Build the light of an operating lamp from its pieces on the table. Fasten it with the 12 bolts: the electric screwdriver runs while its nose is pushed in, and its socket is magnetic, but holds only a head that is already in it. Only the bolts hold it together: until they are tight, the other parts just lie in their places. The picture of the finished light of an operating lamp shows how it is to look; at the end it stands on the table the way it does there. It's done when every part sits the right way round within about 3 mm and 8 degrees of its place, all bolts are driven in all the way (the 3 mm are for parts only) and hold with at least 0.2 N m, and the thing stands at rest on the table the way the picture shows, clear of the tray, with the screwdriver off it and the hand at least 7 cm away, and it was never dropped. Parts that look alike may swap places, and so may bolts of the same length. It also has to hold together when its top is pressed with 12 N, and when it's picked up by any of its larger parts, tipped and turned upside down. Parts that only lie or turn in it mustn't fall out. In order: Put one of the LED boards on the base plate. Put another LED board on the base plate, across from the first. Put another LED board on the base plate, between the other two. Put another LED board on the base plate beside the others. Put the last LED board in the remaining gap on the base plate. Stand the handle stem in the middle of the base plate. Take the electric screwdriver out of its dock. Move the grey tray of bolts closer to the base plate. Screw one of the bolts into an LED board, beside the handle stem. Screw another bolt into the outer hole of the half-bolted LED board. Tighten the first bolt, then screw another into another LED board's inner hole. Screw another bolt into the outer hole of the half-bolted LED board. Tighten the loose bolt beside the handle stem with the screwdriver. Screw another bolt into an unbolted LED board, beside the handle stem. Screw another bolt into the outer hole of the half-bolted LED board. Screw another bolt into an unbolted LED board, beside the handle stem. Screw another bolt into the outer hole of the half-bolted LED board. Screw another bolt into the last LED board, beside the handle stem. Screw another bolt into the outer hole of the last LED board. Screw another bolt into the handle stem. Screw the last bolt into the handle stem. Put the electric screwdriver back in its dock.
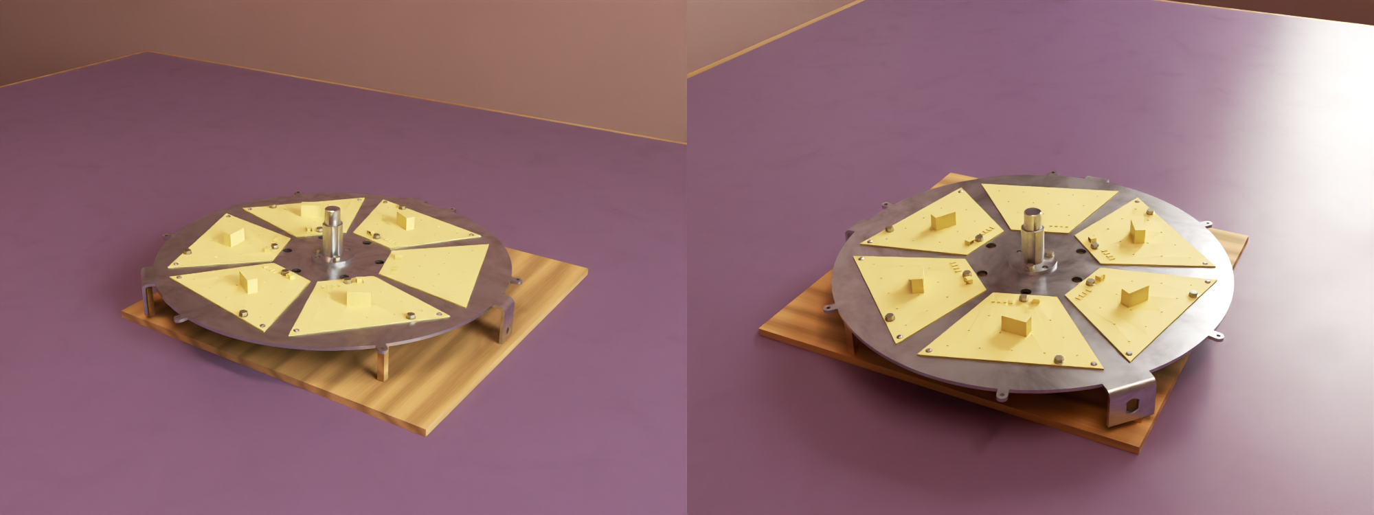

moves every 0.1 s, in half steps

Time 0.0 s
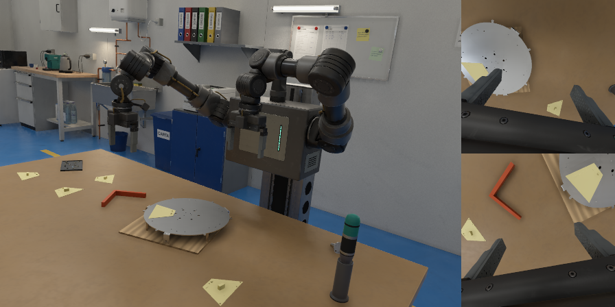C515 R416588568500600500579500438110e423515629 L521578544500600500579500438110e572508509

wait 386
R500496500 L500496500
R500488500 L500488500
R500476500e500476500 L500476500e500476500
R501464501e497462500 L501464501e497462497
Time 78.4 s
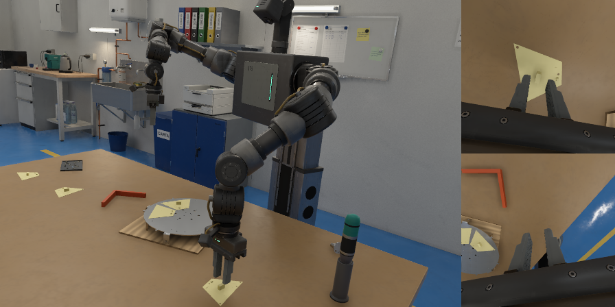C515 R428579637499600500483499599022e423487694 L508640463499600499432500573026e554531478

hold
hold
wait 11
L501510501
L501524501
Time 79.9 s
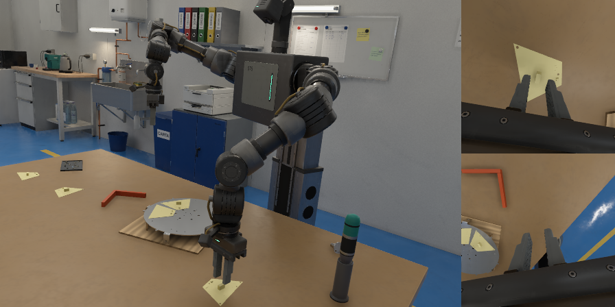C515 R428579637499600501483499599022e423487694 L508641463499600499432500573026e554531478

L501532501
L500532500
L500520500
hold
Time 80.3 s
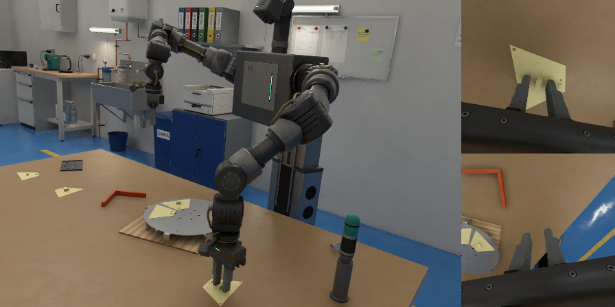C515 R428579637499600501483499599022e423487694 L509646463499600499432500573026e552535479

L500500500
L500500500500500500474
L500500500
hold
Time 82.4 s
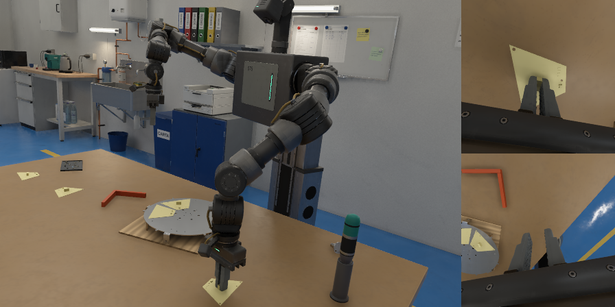C515 R428579637499600501483499599022e423487694 L509647463499600499432500573007e552535479

L500472500
L498448504e510458490
L497424511
L491418531501504499500
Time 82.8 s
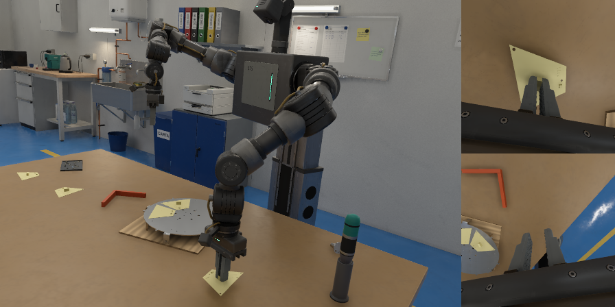C515 R428579637500600501483499599022e423487693 L508638464499600499432500573007e555529477

L481438562501514499500
L473466588501524499500
L468484601501528499500
L467488605503526500500
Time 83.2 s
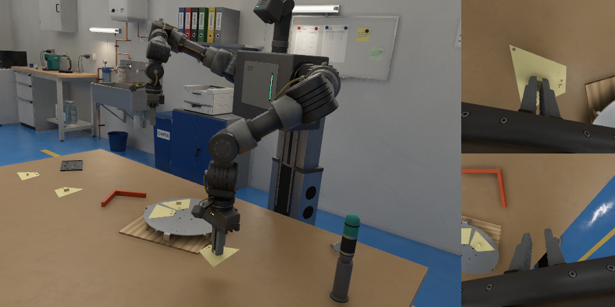C515 R428579637499600501483499599022e423487693 L505629476499600499440500580007e553523477

L465490606501526501500e454492515
L467492608501526501500
L467492605500526500500
L467494605501524499500
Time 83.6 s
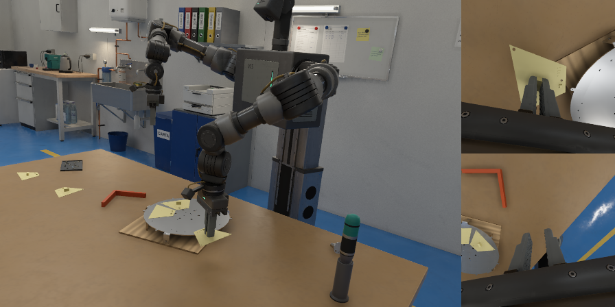C515 R428579637500600501483499599022e423486693 L497627499499600500457500590007e544522481

L464490605500526500500
L467492605500526500500e429498536
Re506498500 L467492605500526500500
R501498501 L470502597501524499500
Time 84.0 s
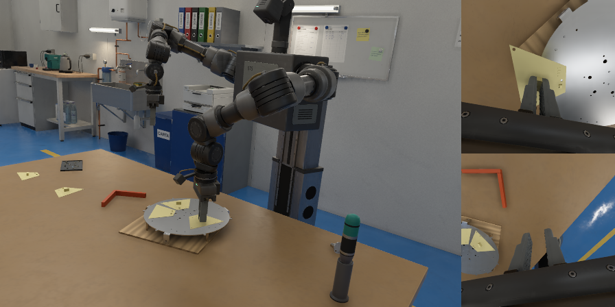C515 R428579637500600501484499599022e423487693 L491626520499600500473500596007e530522488

L472522581503520500500
L484546556500514500500
L491550528
L497540508
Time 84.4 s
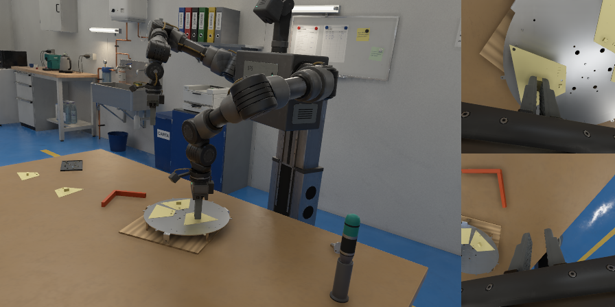C515 R428579637500600501483499599022e423486693 L486632532500600500484500599007e520527495

L500522500
L501508499501500501500
L500500500
hold
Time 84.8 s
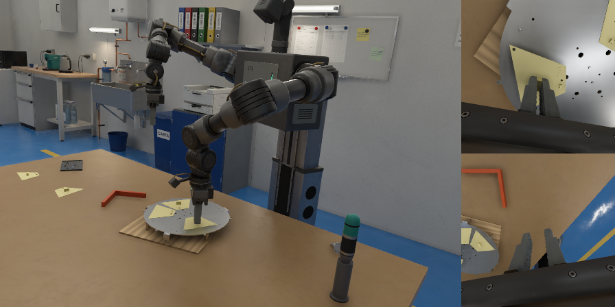C515 R428578637499600501483499599022e423486693 L486635532499600501483499599007e521530495

hold
hold
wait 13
L501504499
L501510499
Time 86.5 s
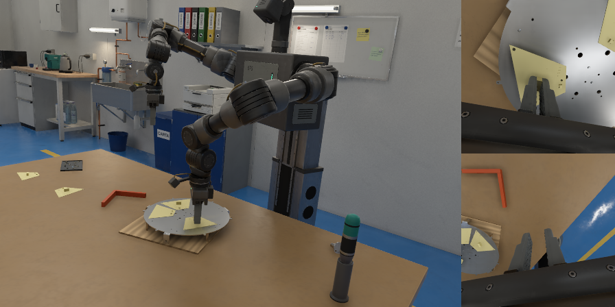C515 R428579637499600501483499599022e423486693 L486635532499600501484499599007e521530495

L503510497
L501506499
hold
L500502500
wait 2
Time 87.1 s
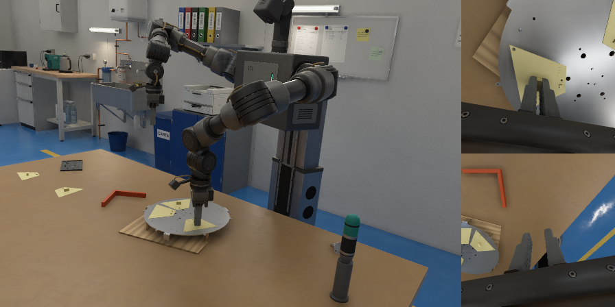C515 R428578637499600500483499599022e423486693 L487637532499600501483499599007e521531495

L501504501
hold
L500506500
hold
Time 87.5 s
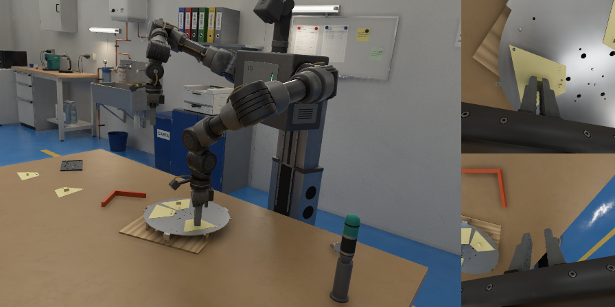C515 R428578637499600500483499599022e423486693 L487637532499600500483500599007e521531495

hold
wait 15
L500506500501500499515
hold
hold
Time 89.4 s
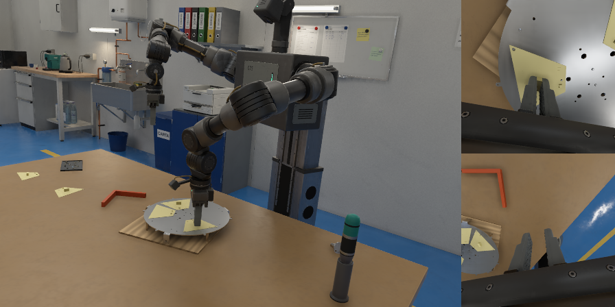C515 R428578637499600500483499599022e423486693 L487637532499600500484500599007e521531495

hold
hold
L501502499
hold
hold
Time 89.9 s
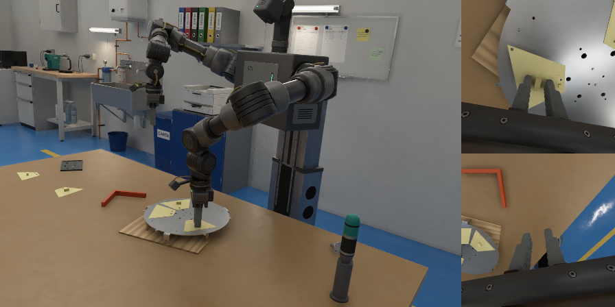C515 R428578637499600500483499599022e423486693 L487637532499600500484499599022e521531495

hold
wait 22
L501486499
L501464499500500500505
L508440485500492500500
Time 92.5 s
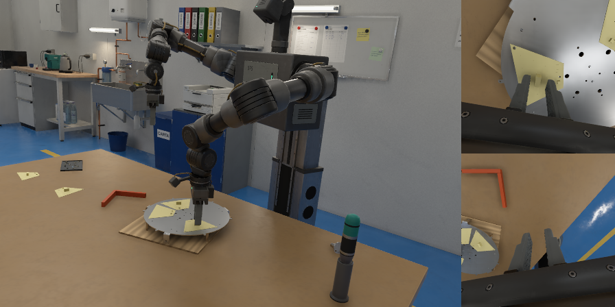C515 R428579637500600501483499599022e423486693 L487633532499600501483499599027e521529495

L522430465500482500500
L539444439500468500500e561454454
Re500502500 L552474418500458500500
L560498403501452499500
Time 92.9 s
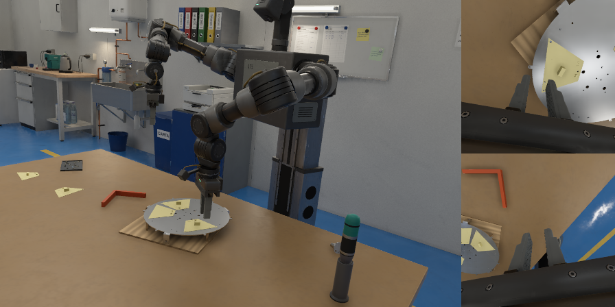C515 R428579637499600500483499599022e423485693 L495625519499600500462499592027e532521487

L561508399501450499500e594500451
L558502399500450500500
L560504400499452499500
L561502402499452499500
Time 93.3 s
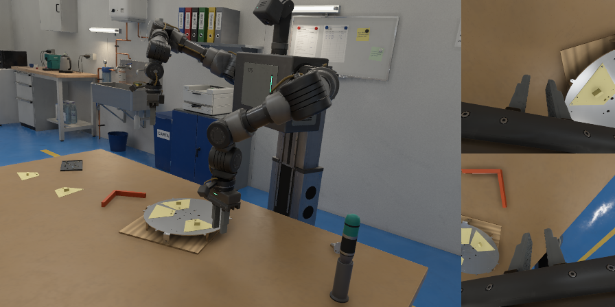C515 R428578637499600500483499599022e424486694 L506625499499600500433499574027e550521478

L561504402500450500500
L561506402500450500500e581498481
L558506401500450500500
L558504401499452499500
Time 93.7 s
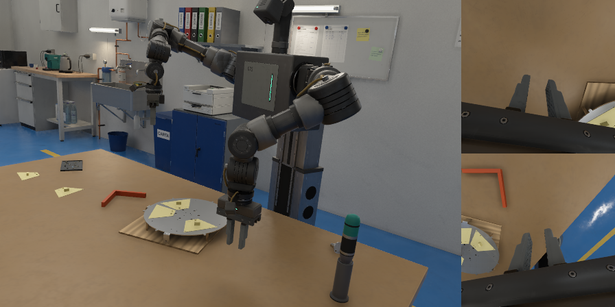C515 R428578637500600501483499599022e424486694 L516626482499600501414499552027e567521474

L563506403499450499500
L561504402499450499500
L561504402500450500500e547502497
L560504400499450501500
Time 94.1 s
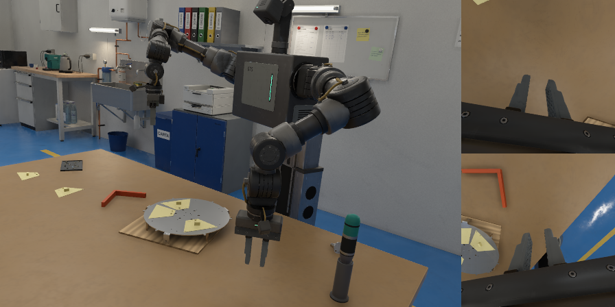C515 R428578637499600501483499599022e424486694 L530627460499600500401499516027e578523473

L561504399499450501500
L560504400499450499500
L563504400499450499500
L560504403499450499500
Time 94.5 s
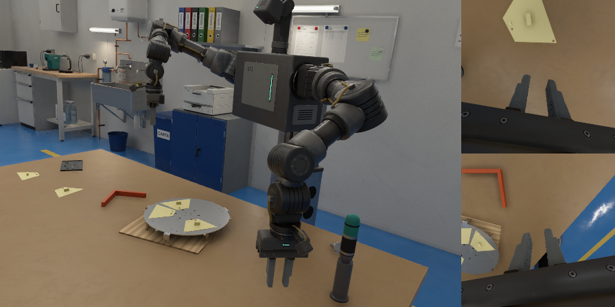C515 R428578637499600500483499599022e424486694 L542628441500600500402500482027e582525473

L563506403500450500500
L552522415499458501500
L543546429497466500500
L525558457499480499500
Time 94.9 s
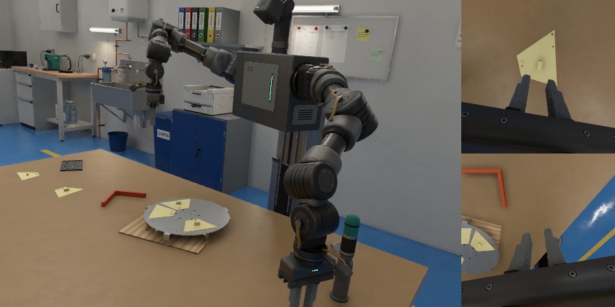C515 R428578637499600500483499599022e424486694 L551632426499600500409499458027e578531474

L511556479499490499500
L500538497
L499518501
hold
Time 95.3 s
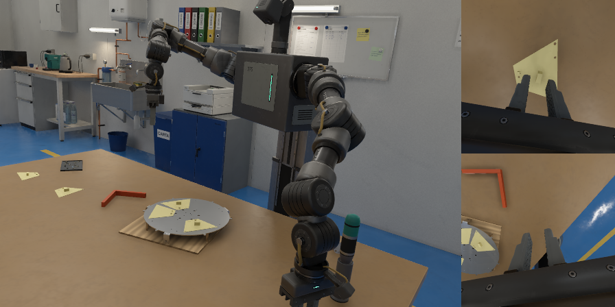C515 R428578637499600501483499599022e424486694 L553640424500600500411500454027e572539475

L500500500
hold
hold
hold
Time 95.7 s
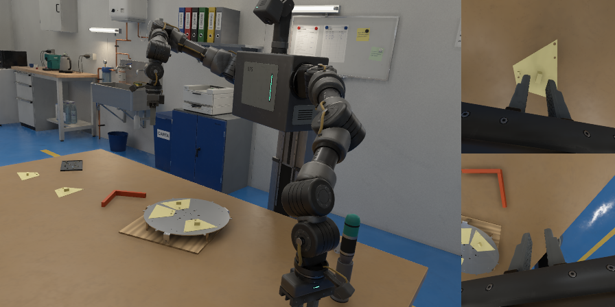C515 R428578637499600501483499599022e424486693 L553641424500600499411500454027e572539475

hold
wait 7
L500504500
L499516499
L497528500
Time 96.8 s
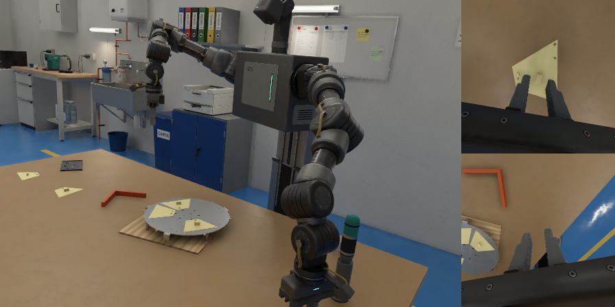C515 R428578637499600501483499599022e424486693 L553642423500600499411499454027e571540476

L499532501
L499526501
L500514500
hold
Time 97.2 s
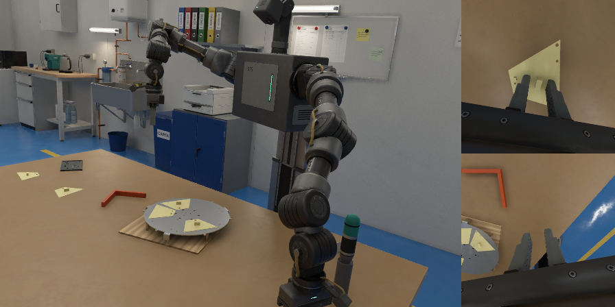C515 R428578637499600501483499599022e424486694 L552647424500600500411500454027e568545477

hold
L500498500500500500474
hold
hold
hold
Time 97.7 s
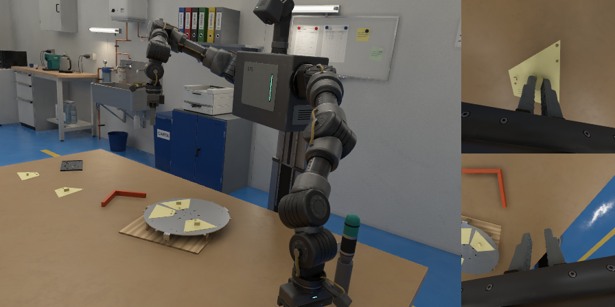C515 R428579637499600501483499599022e424486693 L552647424500600500411500454007e568545477

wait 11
L500500500
hold
hold
hold
L500498500
L500482500
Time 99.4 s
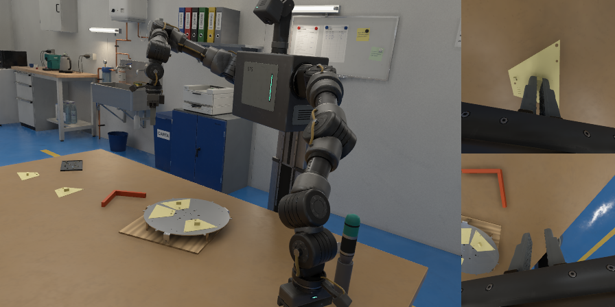C515 R428579637499600501483499599022e424486693 L552647424500600500411500454007e568545477

L500460500
L494434508e537430481
L485418519
L467428544
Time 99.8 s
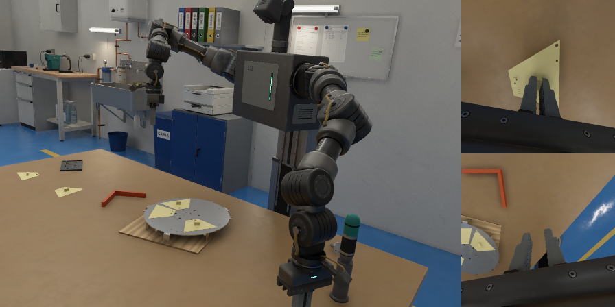C515 R428578637499600501483499599022e423486693 L550634426500600499411499454007e575534474

L448456568
L432480583
L429492585
L428496587501496501500
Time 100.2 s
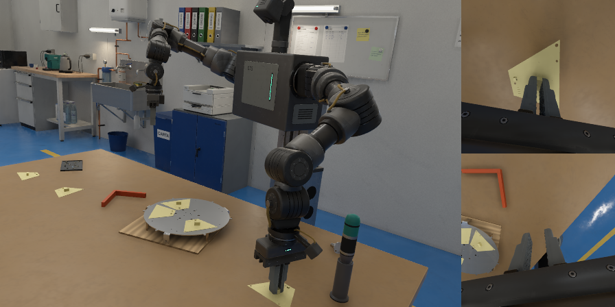C515 R428579637500600501483499599022e423486693 L538630441500600499411500454007e580527473

L429496585501490501500
L432494586501490501500e476496501
L432494588501492501500
L431494587
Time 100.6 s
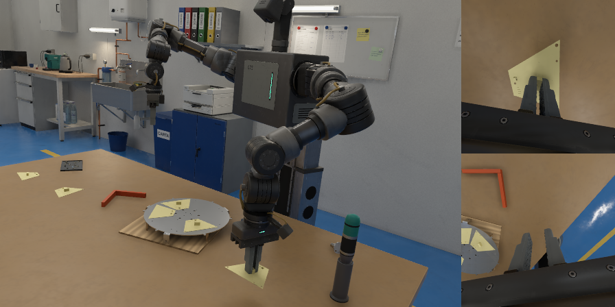C515 R428578637499600501483499599022e423486693 L526628456499600499414499449007e576527474

L428496590501496499500
L428494587501496499500
L429496588500494500500e437502509
L431494587500494500500
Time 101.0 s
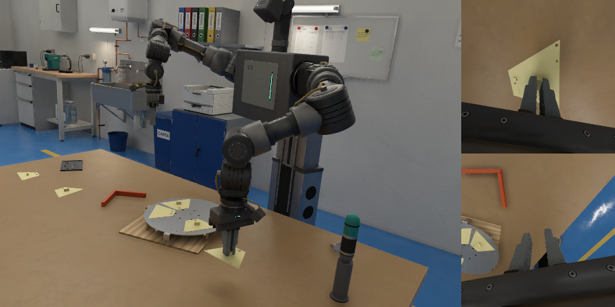C515 R428578637499600501483499599022e423486693 L510628475499600499416499445007e565528475

L432494588
L429496588501496501500
L431496587500496500500
L429496588500494500500
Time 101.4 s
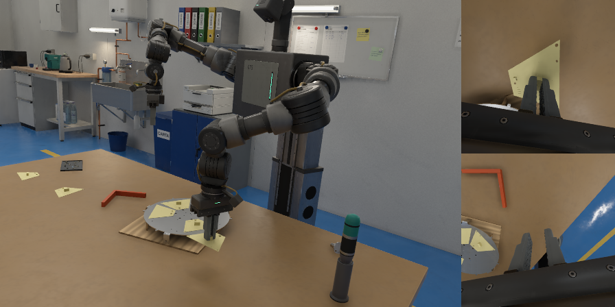C515 R428579637499600501483499599022e423485693 L496627492499600500418499443007e552530478

L429496588e417504531
L429496588501496501500
L429494585500496500500
L429492585500494500500
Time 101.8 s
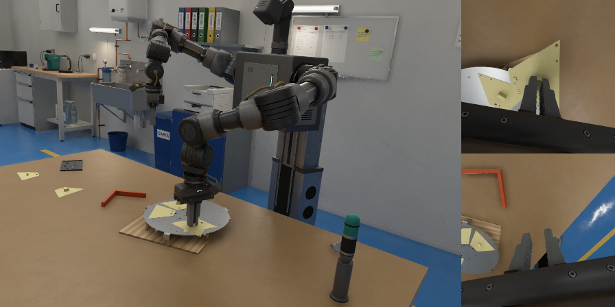C515 R428578637499600501483499599022e424486694 L483626510499600500420499440007e536531485

L429496588
L431498587500496500500
L431500587500496500500e421504565
L440516576500494500500
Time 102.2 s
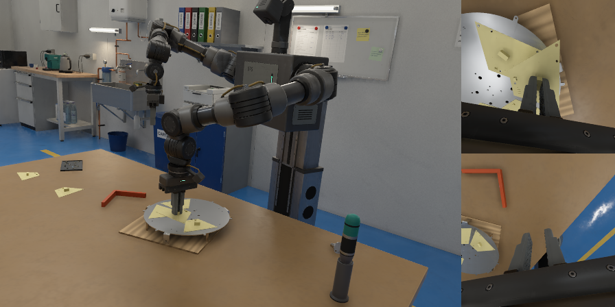C515 R428578637500600501483499599022e424486693 L469625526499600500422499438007e519533497

L451538559
L471552536
L488548514500500503500
L500530500
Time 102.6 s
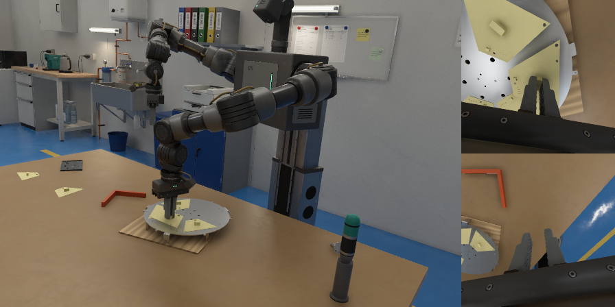C515 R428579637500600501483499599022e423486693 L464635533499600500423499437007e512538506

hold
hold
L500500500
hold
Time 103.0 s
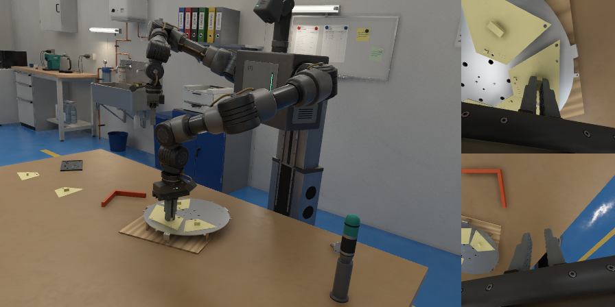C515 R428579637499600500483499599022e423486693 L464635533498600500423499437007e512540505

hold
hold
hold
hold
hold
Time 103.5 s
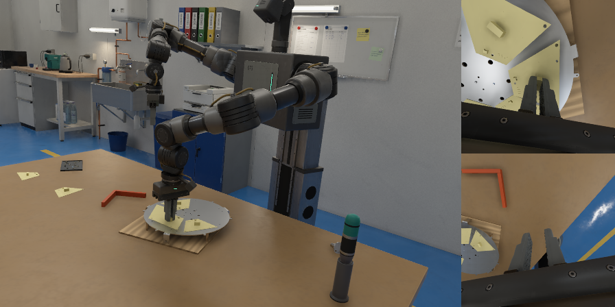C515 R428579637499600501483499599022e423486693 L464635533498600500423499437007e512540505

hold
hold
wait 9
L500504500
L500508500
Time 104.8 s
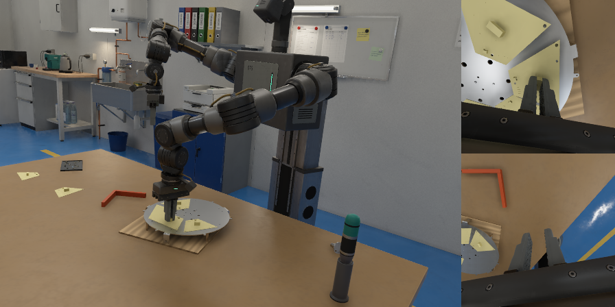C515 R428579637499600501483499599022e423486693 L464635533498600500423499437007e512540505

hold
L501504501
L501502501
L503502500
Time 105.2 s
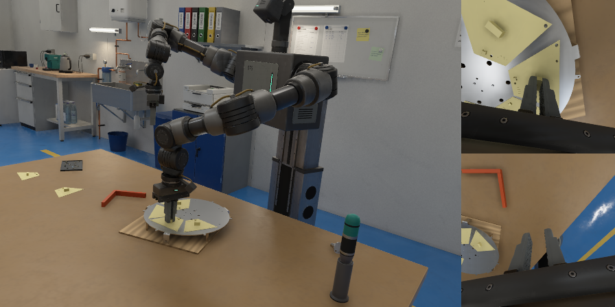C515 R428579637499600501483499599022e423486693 L464637533498600500423499437007e512541506

L501502499
hold
L500502500
L500502500
L500504500
hold
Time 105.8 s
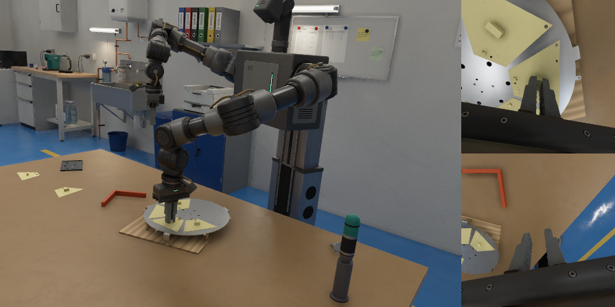C515 R428578637499600500483499599022e423486693 L464637533499600500423499437007e512541506

hold
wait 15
L499502499500500500515
hold
hold
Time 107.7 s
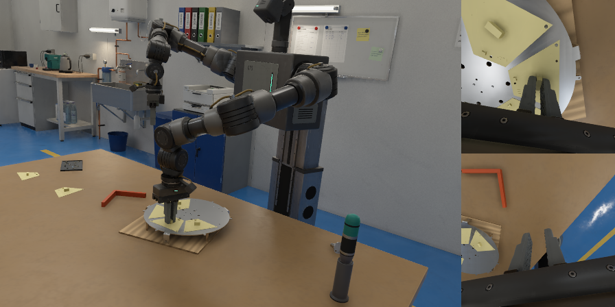C515 R428578637499600500483499599022e423486693 L464637533499600500423499437009e512541506

L500502500
hold
hold
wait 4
L500500500
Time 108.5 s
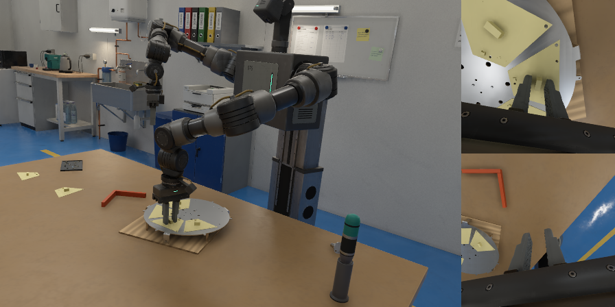C515 R428579637499600501483499599022e423486693 L464638533499600500423499437022e512541506

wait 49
L500490500
L500472500
L503448497
L510426496e508448476
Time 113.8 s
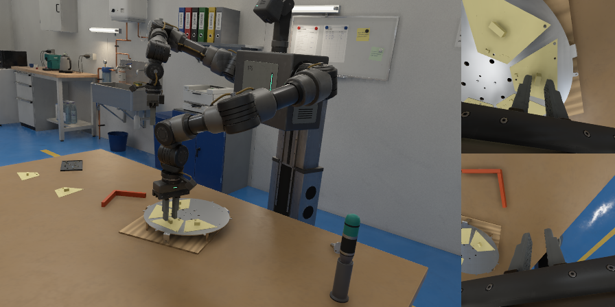C515 R428579637500600501483499599022e423486693 L464633533499600500423499437022e513538505

L523412489e514424468
L543412479e528416457
L558418471e543412452
L569426465
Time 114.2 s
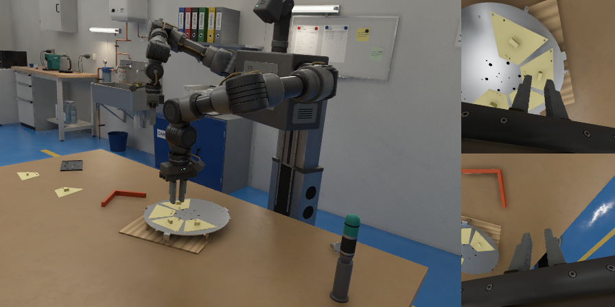C515 R428579637500600501483499599022e423486693 L471616529498600499423498437022e518523497

L569428463e560424452
L572430463e562422458
L571428464
L566424465e569428465
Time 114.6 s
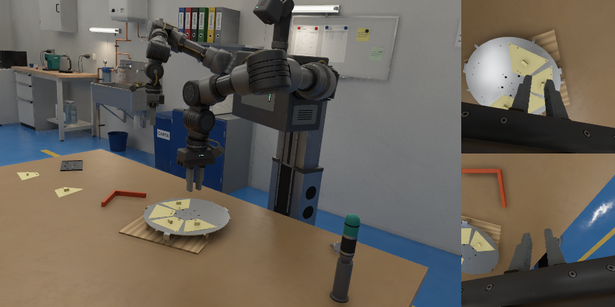C515 R428578637500600500483499599022e424486693 L485602522498600499423498437022e530508488

L566430465e570428473
L568428464
L569432465
L566434465e581452479
